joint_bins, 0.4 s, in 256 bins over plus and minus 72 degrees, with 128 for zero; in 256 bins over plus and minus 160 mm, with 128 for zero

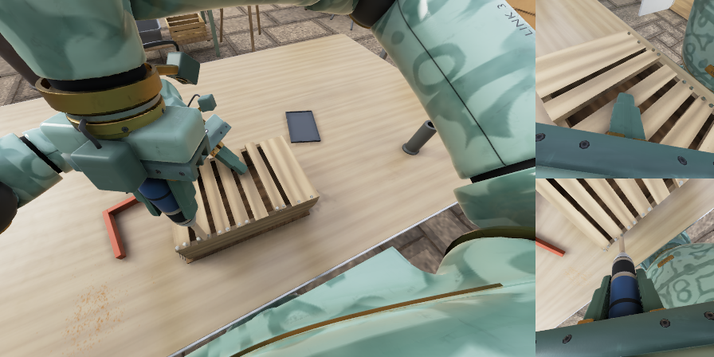R joints 121 10 -80 111 -96 106 100, 335 37 239, -17 10 -98, -49 -87 0, 32. L joints 94 8 -93 66 -70 94 -120, 460 -79 96, -63 -53 -57, -64 77 0, 0. Torso joints 201. Base. Head -24 57. Camera 193 -28 460, 50 -22 -84, -41 -91 0

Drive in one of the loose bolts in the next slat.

128 128 128 128 128 128 128 51 128 128 128 128 128 128 128 0 128 128 128 128 128 128
